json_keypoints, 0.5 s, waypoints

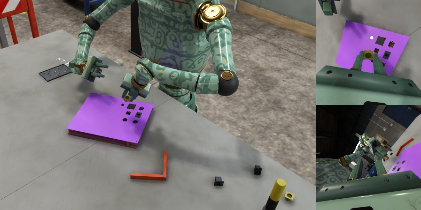R 421 -65 177, 0 94 34, 71 24 -66, 34. L 427 107 134, 2 -51 -86, -57 70 -42, 28. Base. Camera 1137 946 972, -57 -53 -63, -71 71 4
{"right": {"points": [421.4, -178.2, 135.7, 402.2, -72.1, 194.8, 440.5, -58.9, 158.9]}, "left": {"points": [425.3, 168.1, 237.3, 413.7, 124.1, 123.7, 441.2, 90.5, 144.1]}, "base": [0.0, 0.0, 0.000]}

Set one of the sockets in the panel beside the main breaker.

{"right": {"points": [421.4, -178.3, 135.9, 402.3, -72.0, 194.8, 440.3, -59.0, 159.2]}, "left": {"points": [431.6, 163.4, 220.9, 427.3, 163.0, 100.5, 437.4, 145.0, 102.0]}}
